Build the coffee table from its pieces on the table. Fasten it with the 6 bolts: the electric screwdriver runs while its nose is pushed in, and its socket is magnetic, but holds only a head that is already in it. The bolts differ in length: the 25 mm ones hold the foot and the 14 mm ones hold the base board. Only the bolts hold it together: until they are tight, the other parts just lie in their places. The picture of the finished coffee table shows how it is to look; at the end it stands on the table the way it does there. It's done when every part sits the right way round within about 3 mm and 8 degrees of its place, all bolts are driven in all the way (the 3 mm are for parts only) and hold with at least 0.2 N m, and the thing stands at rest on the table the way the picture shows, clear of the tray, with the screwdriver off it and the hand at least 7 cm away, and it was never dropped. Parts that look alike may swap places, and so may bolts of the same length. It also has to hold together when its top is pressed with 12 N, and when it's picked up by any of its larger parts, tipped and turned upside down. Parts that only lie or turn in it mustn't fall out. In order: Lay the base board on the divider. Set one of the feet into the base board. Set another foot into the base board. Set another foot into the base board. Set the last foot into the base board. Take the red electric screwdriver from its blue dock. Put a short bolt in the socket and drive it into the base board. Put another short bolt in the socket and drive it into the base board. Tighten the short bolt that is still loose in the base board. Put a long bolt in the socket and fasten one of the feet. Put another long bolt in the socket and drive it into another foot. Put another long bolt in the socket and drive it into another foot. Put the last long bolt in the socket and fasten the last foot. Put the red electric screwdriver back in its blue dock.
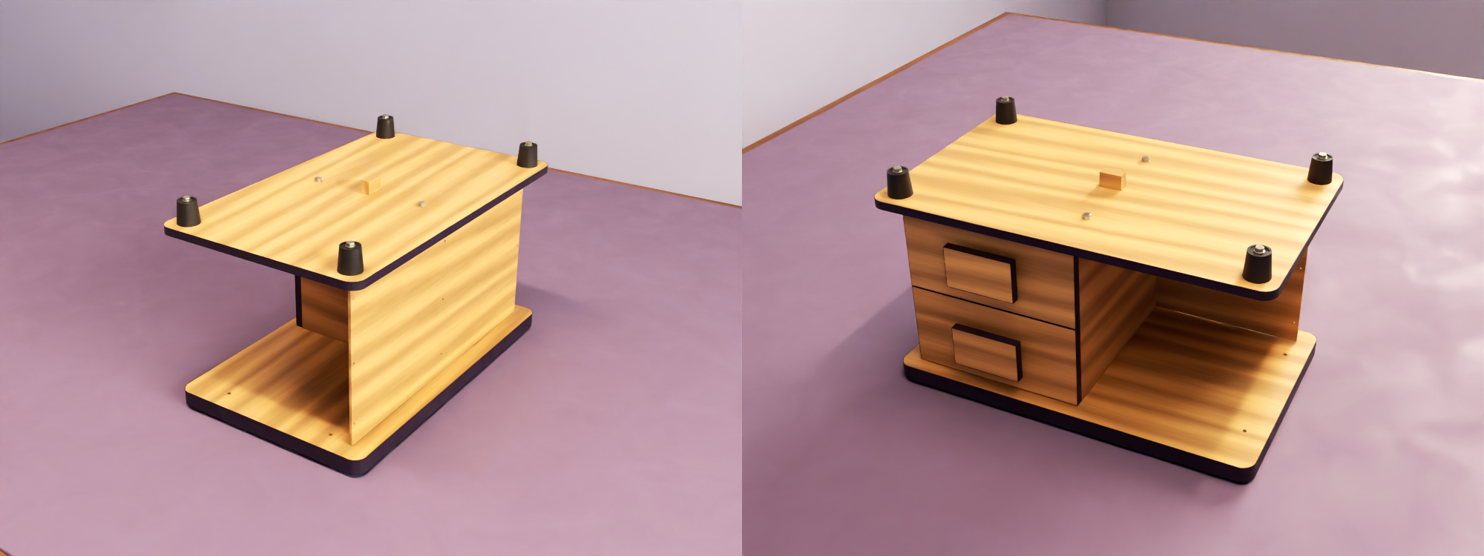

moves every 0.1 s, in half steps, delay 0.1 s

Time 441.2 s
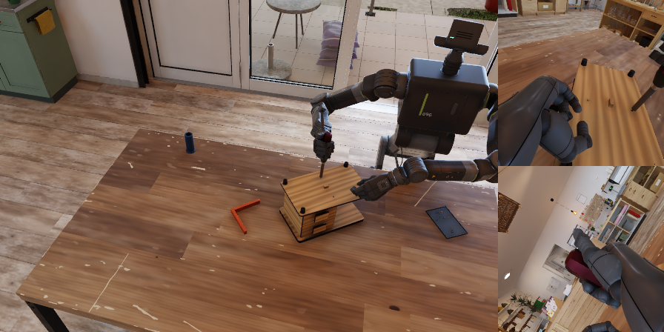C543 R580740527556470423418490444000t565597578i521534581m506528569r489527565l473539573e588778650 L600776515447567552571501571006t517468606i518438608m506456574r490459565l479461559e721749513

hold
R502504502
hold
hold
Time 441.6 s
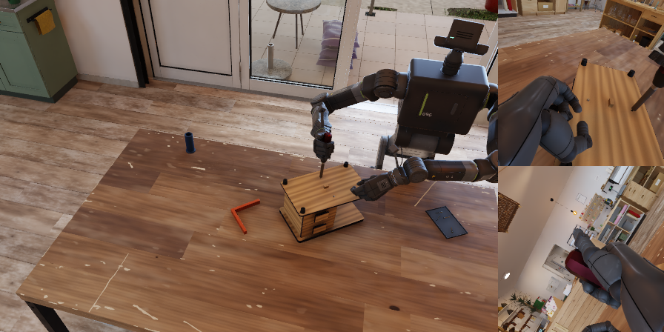C543 R580740527556471423418490444000t565597578i521534581m506528569r489527565l473539573e588778651 L600776515447567552571501571006t517468606i518438608m506456574r490459565l479461559e721749513

R500504500
hold
hold
hold
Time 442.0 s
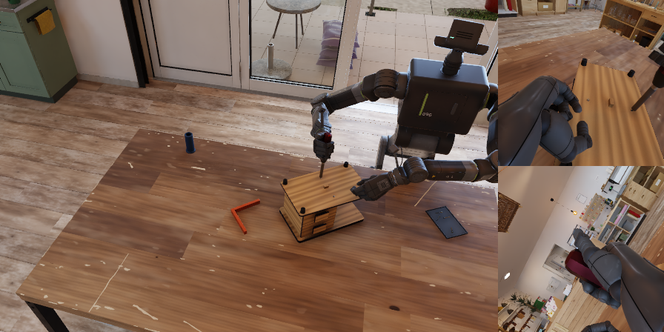C543 R579740527556470423418491444000t565597578i521534581m506528569r489527565l473539573e588778651 L600776515447567552571501571006t517468606i518438608m506456574r490459565l479461559e721749513

hold
R502506500
hold
R502504500
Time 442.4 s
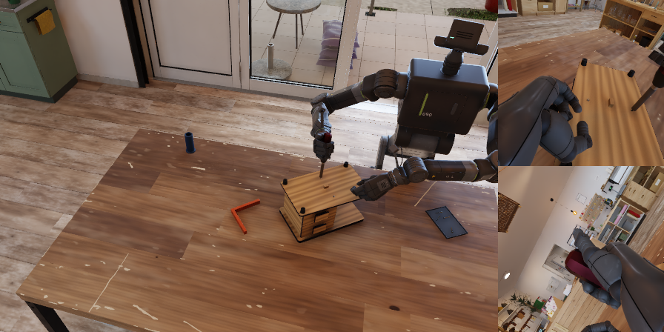C543 R580740527556471423418491444000t565597578i521534581m506528569r489527565l473539573e588778650 L600776515447567552571501571006t517468606i518438608m506456574r490459565l479461559e721749514

hold
hold
hold
hold
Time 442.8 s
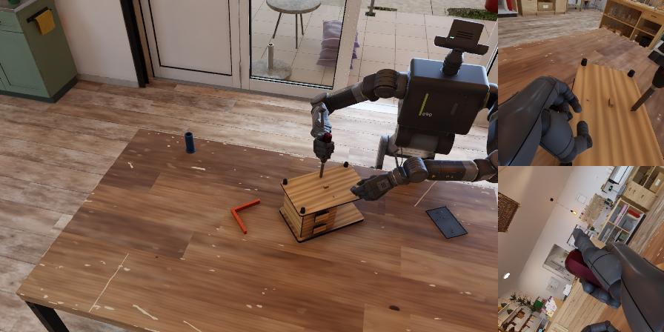C543 R580740527556471422418491444000t565597578i521534581m506528569r489527565l473539573e588778651 L600776515447567552571501571006t517468606i518438608m506456574r490459565l479461559e721749514

hold
hold
hold
hold
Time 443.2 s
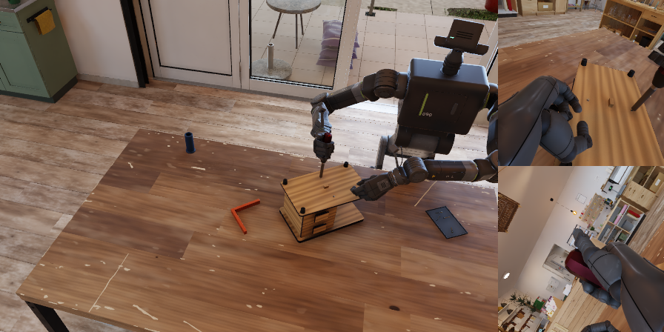C543 R580740527556471422418491444000t565597578i521534581m506528569r489527565l473539573e588778651 L600776515447567552571501571006t517468606i518438608m506456574r490459565l479461559e721749514

hold
hold
Rm500501493
hold
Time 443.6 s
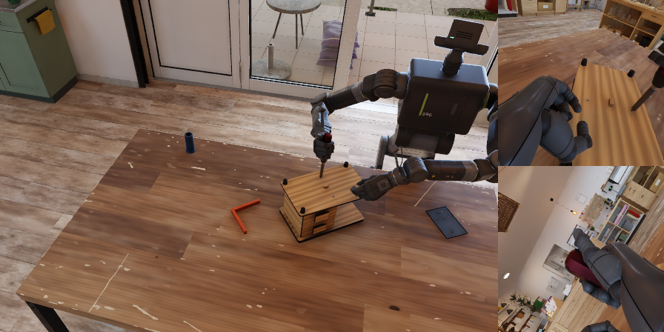C543 R580740527556471422418491444000t565597578i521534581m506528569r489527565l473539573e588778651 L600776515447567552571501571006t517468606i518438608m506456574r490459565l479461559e721749514

hold
hold
hold
R502506500i500499494
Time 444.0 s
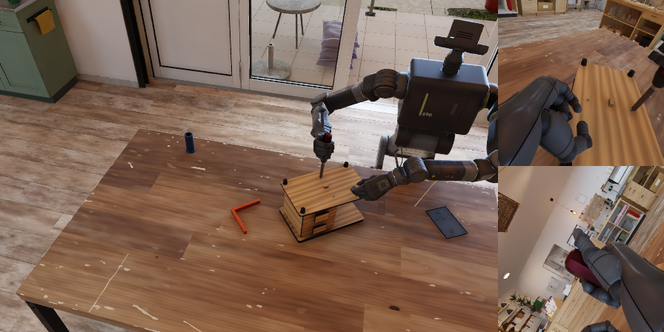C543 R580740527556471422418491444000t565597578i521534581m506528568r489527565l473539573e588778651 L600776515447567552571501571006t517468606i518438608m506456574r490459565l479461559e721749514

hold
R502504500
hold
hold
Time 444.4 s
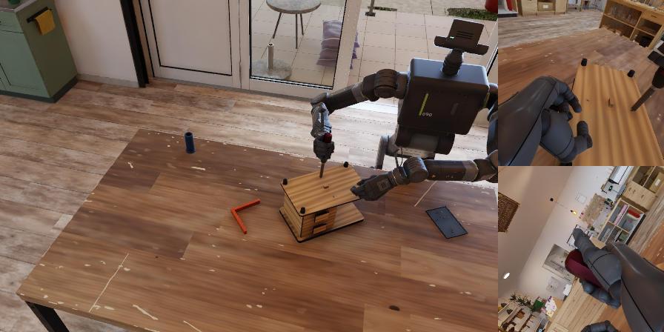C543 R580740527556471422418491444000t565597578i521534581m506528568r489527565l473539573e588778651 L600776515447567552571501571006t517468606i518438608m506456574r490459565l479461559e721749514

hold
hold
hold
hold
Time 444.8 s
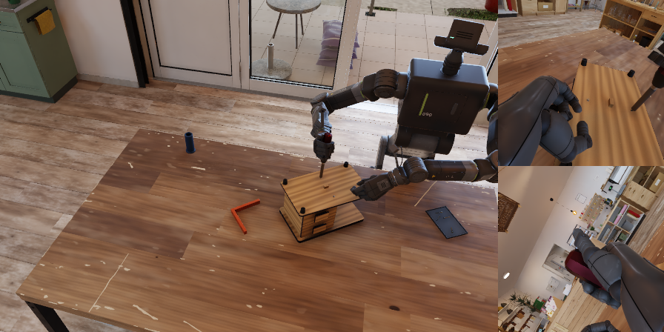C543 R580740527556471422418491444000t565597578i521534581m506528568r489527565l473539573e588778651 L600776515447567552571501571006t517468606i518438608m506456574r490459565l479461559e721749514

hold
hold
hold
hold
